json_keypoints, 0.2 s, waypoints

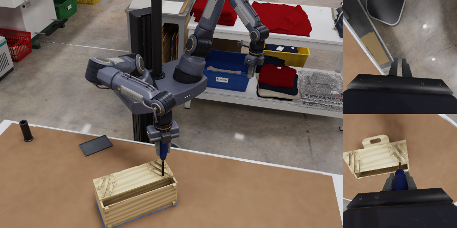R 558 -321 292, 0 0 -100, 23 97 0, 30. L 344 330 312, 0 -1 -100, -26 97 -1, 11. Base. Camera 1339 -799 1186, -66 43 -62, 54 84 2
{"right": {"points": [558.5, -320.7, 412.2, 552.5, -344.9, 292.2, 564.1, -296.5, 292.2]}, "left": {"points": [344.9, 331.7, 432.3, 340.4, 345.4, 312.2, 348.5, 315.4, 312.5]}, "base": [0.0, 0.0, 0.000]}

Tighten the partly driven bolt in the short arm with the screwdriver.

{"right": {"points": [559.0, -320.6, 406.5, 556.0, -330.3, 286.5, 560.8, -310.5, 286.5]}, "left": {"points": [345.1, 331.3, 432.4, 340.5, 345.0, 312.3, 348.6, 315.0, 312.6]}}
